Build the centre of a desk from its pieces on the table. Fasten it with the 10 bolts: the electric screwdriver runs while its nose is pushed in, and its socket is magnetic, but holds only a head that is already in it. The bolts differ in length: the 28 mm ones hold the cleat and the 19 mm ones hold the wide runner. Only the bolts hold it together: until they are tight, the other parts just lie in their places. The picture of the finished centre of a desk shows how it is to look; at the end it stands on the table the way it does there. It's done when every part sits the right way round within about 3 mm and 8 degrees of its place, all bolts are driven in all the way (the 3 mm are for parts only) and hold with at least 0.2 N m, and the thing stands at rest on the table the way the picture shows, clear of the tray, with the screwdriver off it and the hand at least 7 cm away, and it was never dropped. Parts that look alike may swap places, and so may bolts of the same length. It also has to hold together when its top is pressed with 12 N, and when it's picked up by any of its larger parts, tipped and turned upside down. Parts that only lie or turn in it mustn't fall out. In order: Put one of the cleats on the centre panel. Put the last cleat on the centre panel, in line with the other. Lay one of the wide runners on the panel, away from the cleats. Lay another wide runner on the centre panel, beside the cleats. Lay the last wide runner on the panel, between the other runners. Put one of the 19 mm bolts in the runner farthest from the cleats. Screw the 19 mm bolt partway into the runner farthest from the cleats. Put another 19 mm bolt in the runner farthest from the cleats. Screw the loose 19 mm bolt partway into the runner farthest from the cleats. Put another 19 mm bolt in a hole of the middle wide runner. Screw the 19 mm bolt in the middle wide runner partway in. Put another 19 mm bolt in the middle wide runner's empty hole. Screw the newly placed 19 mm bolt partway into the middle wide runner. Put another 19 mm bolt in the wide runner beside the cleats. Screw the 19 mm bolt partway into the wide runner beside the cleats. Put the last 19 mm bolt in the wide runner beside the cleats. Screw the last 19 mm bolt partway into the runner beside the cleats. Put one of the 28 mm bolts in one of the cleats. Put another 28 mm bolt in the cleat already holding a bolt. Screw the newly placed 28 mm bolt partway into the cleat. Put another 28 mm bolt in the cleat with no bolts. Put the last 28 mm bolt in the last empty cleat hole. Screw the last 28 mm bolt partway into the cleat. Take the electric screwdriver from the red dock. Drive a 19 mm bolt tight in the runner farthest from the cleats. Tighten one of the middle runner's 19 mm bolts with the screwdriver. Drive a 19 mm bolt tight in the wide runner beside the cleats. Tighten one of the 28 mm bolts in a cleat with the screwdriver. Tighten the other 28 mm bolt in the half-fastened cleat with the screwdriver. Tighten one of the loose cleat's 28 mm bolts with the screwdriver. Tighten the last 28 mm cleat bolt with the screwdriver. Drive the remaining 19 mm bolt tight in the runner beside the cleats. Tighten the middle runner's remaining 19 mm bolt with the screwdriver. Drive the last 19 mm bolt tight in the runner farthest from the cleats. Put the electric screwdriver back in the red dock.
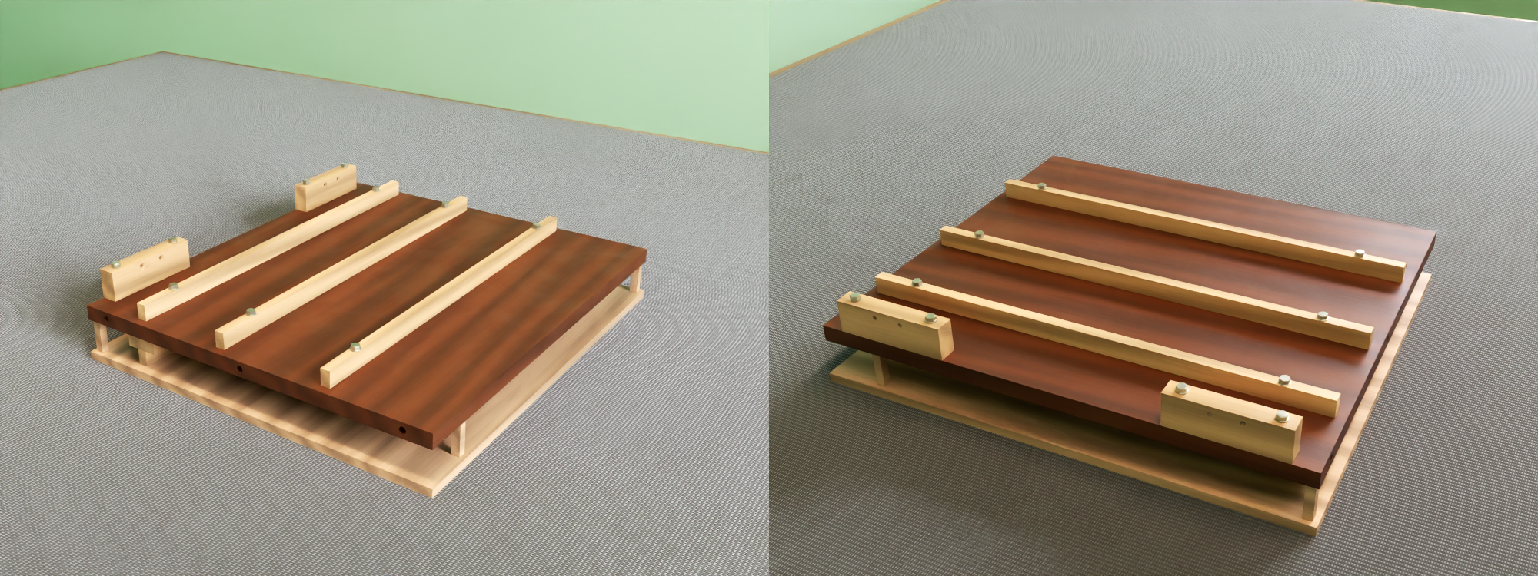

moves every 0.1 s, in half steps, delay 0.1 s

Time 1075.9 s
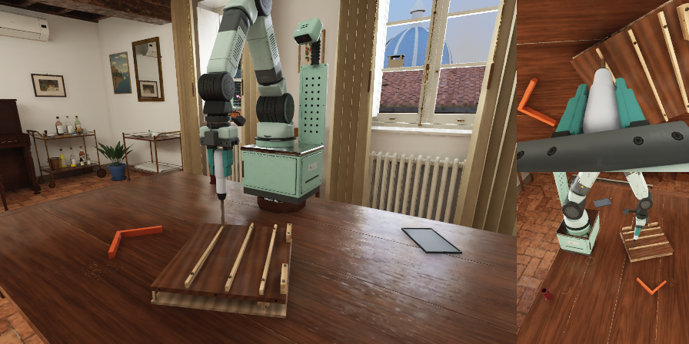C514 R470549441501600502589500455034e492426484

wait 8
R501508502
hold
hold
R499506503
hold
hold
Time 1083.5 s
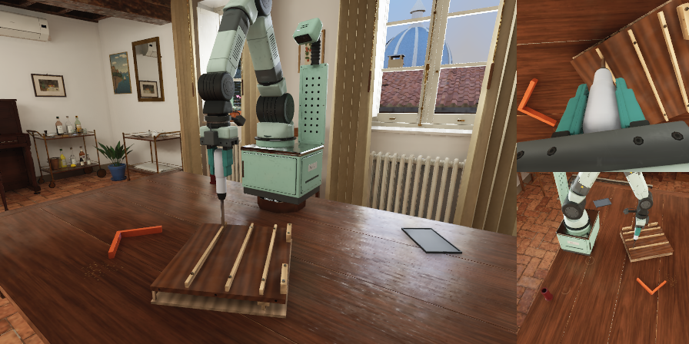C514 R470549441501600502589500454034e492426484

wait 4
R500504500
R500498500
R501494502
R501492502
R498492501
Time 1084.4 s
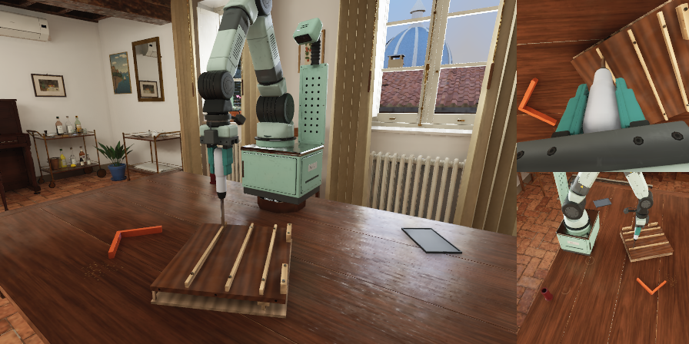C514 R470548441501600502589500454034e492425485

R498488501
R500492500
hold
R500498500
R500496500
R500494500
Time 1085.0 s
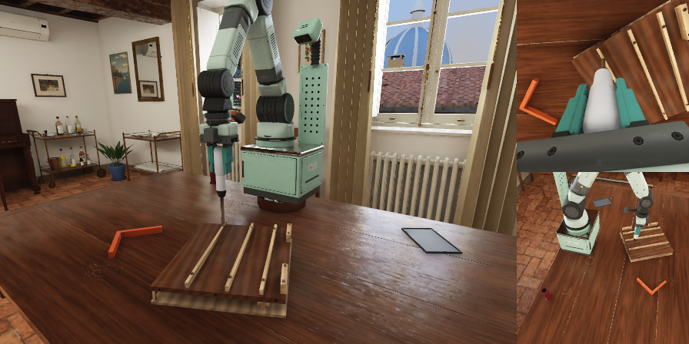C514 R470547441501600502589500454034e493425486

R500494500
hold
hold
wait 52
R500494500
R500490500
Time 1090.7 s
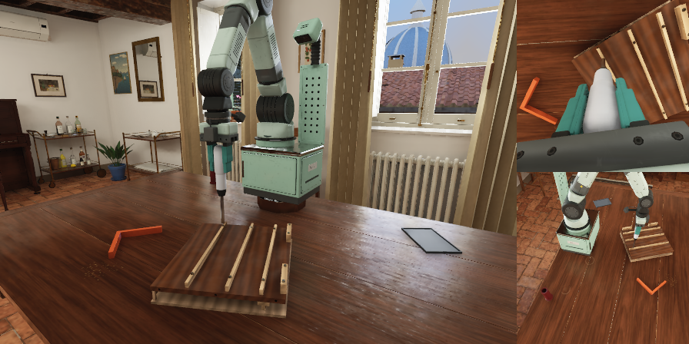C514 R470547441501600502589500454034e493425486

R499482496
R498474490
R496468472500498500500
R491466454
R488468436500496500500
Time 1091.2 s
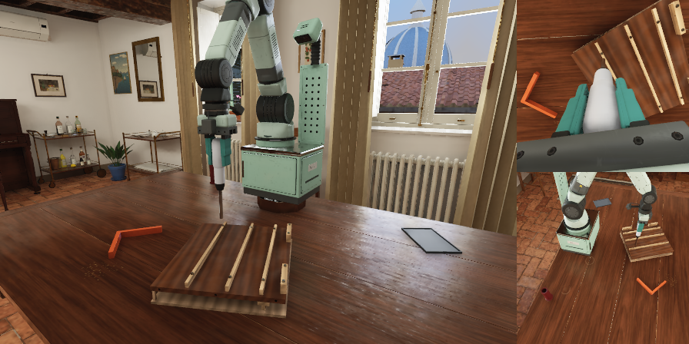C514 R469540437501600502589500455034e494424488

R485476420500494500500
R483482410500494500500
R483488406498494501500
R485496405498494501500
R486502402498494501500
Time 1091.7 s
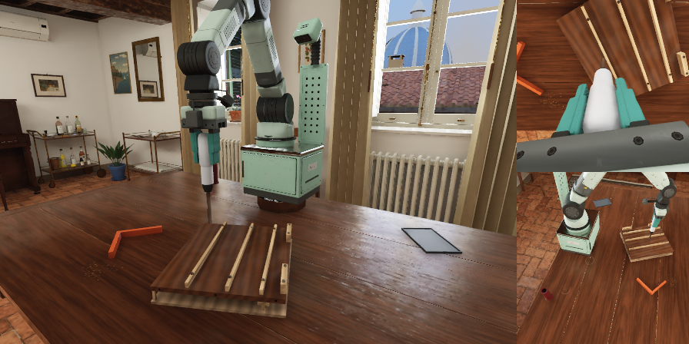C514 R465535414501600503591500459034e491430477

R489508404500494500500
R490516405500496500500
R492522411498496501500
R492524422498496501500
R494522445498496501500
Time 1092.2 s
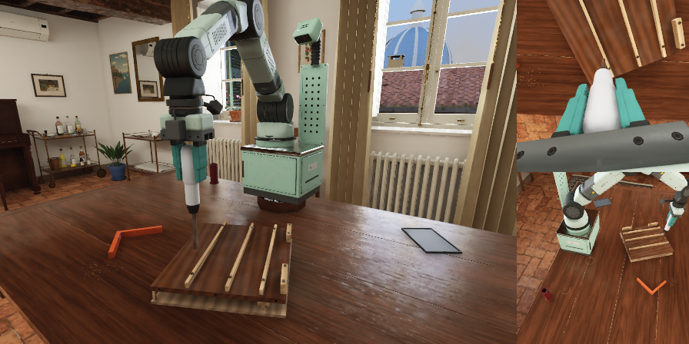C514 R462539389501600503593500464034e486446459

R497518465
R499512481
R499506492
R499502498
R500500500
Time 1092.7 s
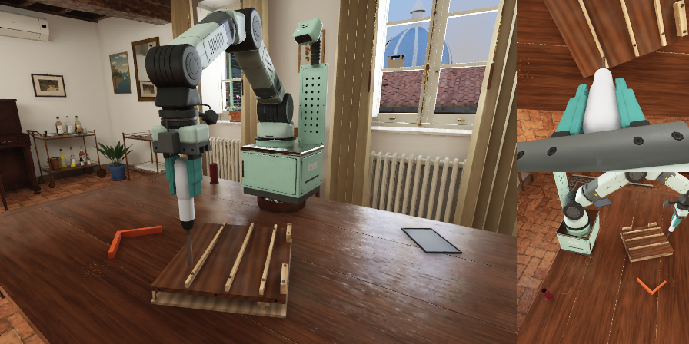C514 R461544382501600502594500465034e485454453

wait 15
R501500502
R501502502
R503502501
R502504499
hold
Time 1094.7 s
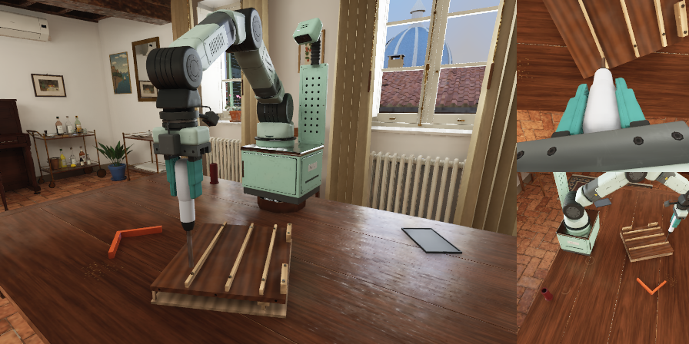C514 R461544382501600502594500465034e485454453

R500500500
hold
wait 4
R500500500
R499502498
R499504498
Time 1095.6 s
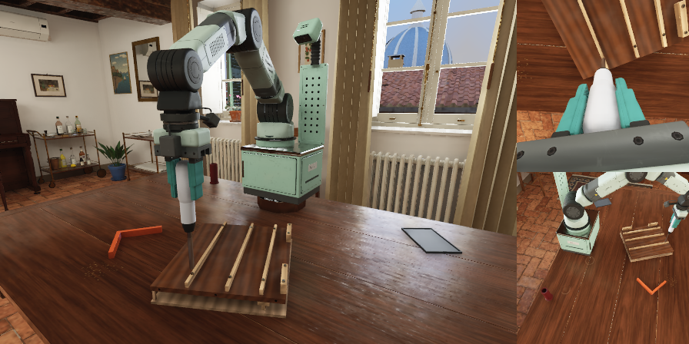C514 R461545382501600502594500465034e485455452

R499504498
hold
hold
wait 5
R500504500
R500508500
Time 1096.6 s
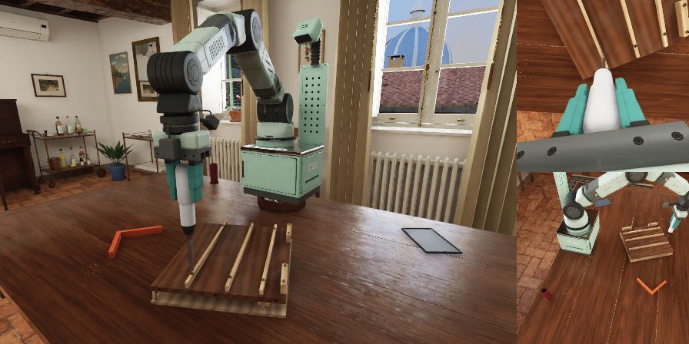C514 R461546382501600502594500465034e485455452

R501510502
R500510500
R500510500
R500510500
R500512500
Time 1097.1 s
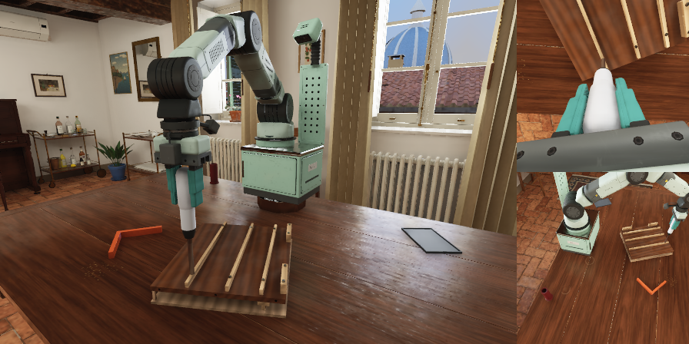C514 R461549382501600502594500465034e485456451

hold
hold
hold
hold
R501508502500500500500
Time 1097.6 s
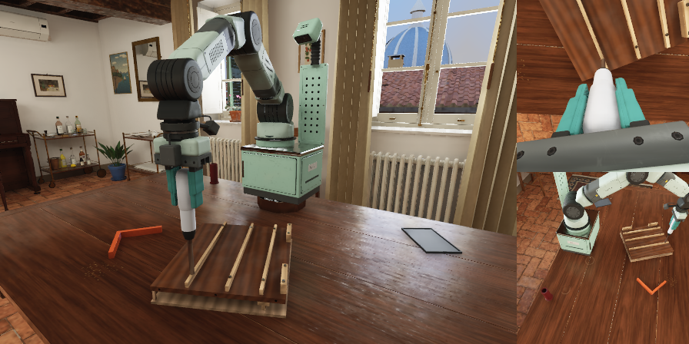C514 R461549382501600503594500465034e485457451

hold
R500510500
hold
hold
R501508502
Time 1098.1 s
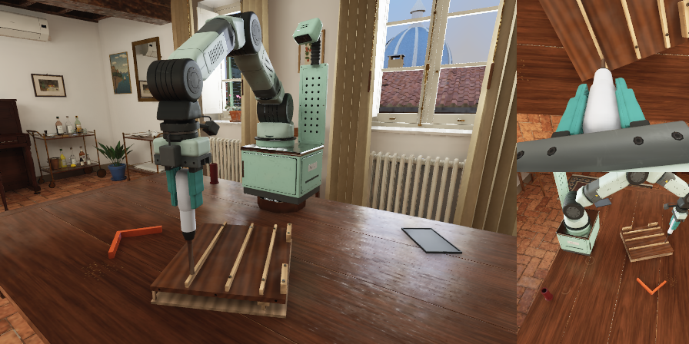C514 R461549382501600503594500465034e484457451

hold
hold
hold
R501510502
hold
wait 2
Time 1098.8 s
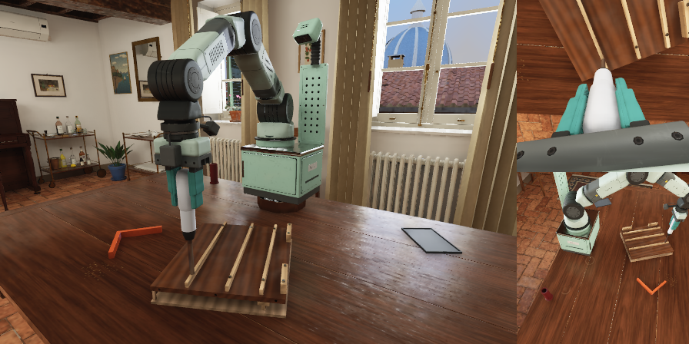C514 R461549382501600502594500465034e485457451

hold
hold
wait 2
R500506500
R500502500
R501496502
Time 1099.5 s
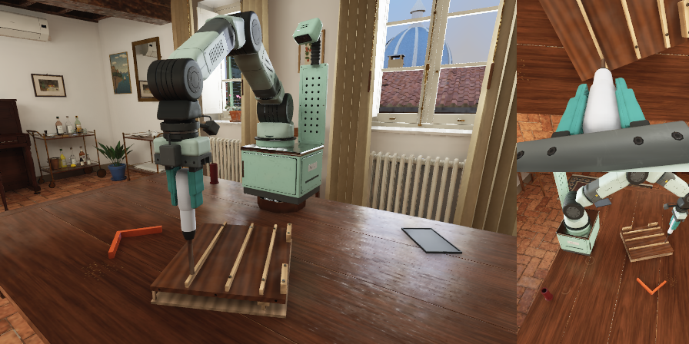C514 R461549382501600503594500465034e485457451

R501492502
R501492502
R500486500
hold
hold
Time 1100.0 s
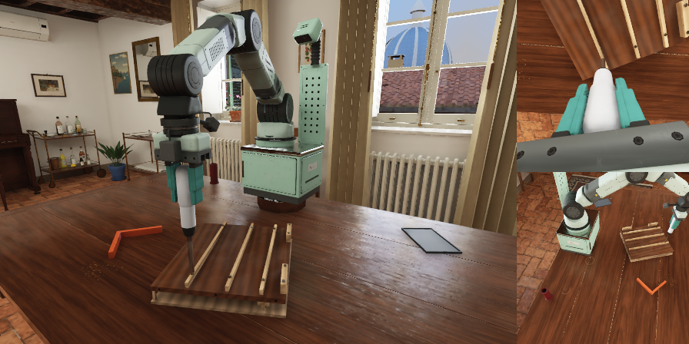C514 R461547382501600502594500465034e485456452

hold
hold
R500496500
R500494500
R500492500
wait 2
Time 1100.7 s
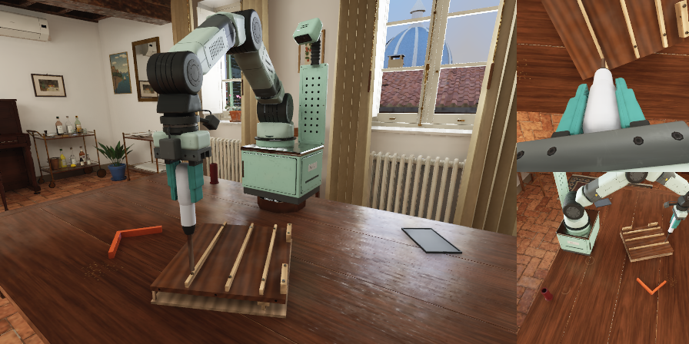C514 R461546382501600503594500465034e485455452

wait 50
R500494500
R498488501
R494478507
R489470517
R477468535
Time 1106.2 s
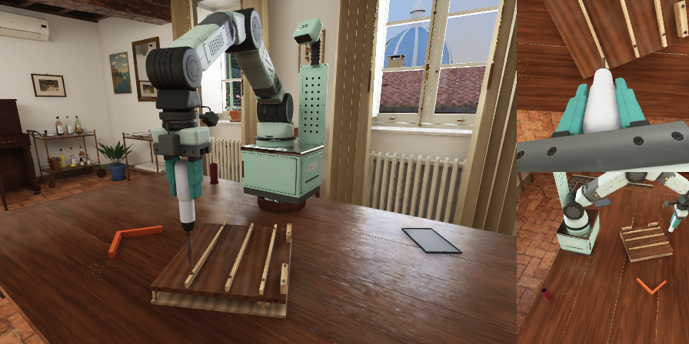C514 R461544383501600503594500465034e485454453

R462470553500498500500
R450472570
R445476581
R443478588
R443478588
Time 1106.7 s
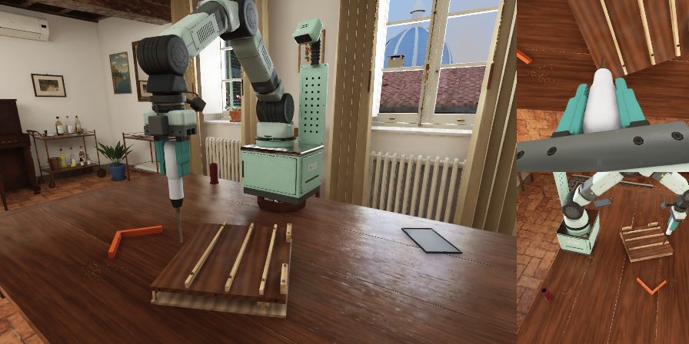C514 R451537398501600502594500466034e481443464

R449478590500498500500
R453478591
R456478592
R456480594
R457482595502498499500
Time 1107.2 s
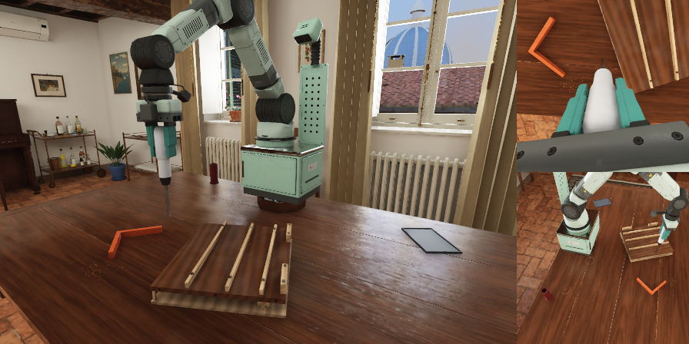C514 R437531423501600502594500467034e478433480

R458482597
R464482597
R467484600
R469486599
R469486604500498500500
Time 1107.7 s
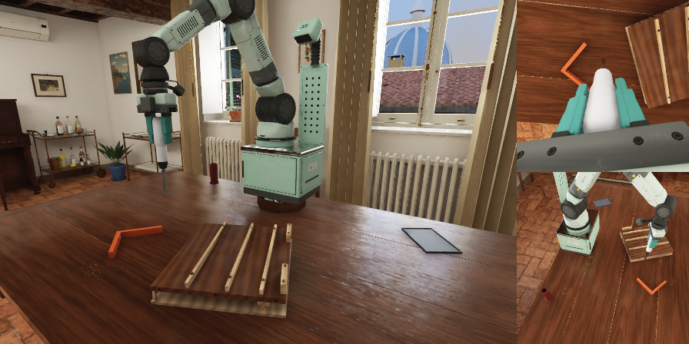C514 R427527449501600502595500468034e479426494

R476486599
R479486602
R483488603
R484488604
R487490606
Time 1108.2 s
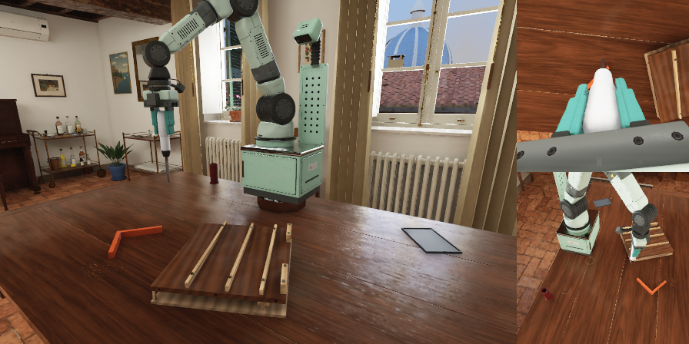C514 R421524478501600502595500469034e482421507

R490492604500498500500
R493492605
R496494602
R497496604
R499496603503498501500
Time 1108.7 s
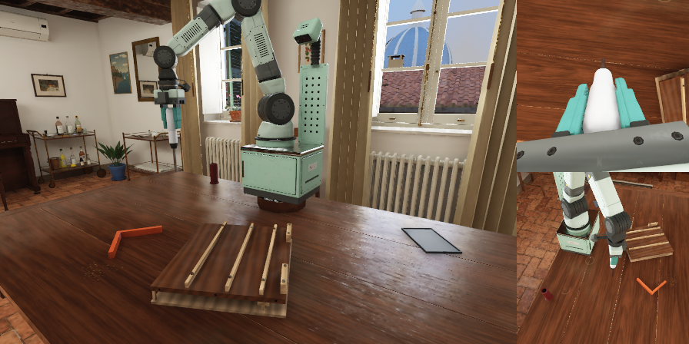C514 R419522506501600502595500469034e486419516

R502498606
R505500603
R509500602
R511500603500498500500
R514502599
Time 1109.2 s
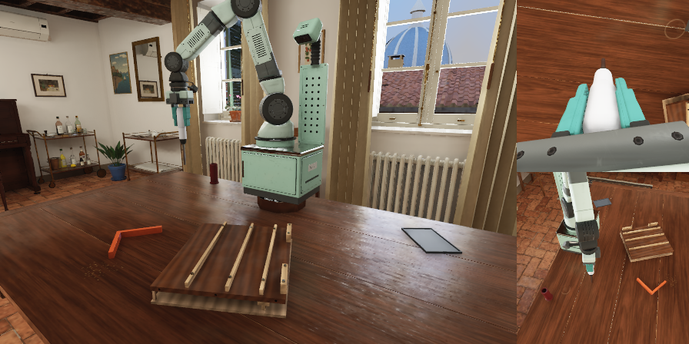C514 R420523532501600503596500470034e487418523

R517504601
R519504602
R523506600
R526508601502498499500
R528506603
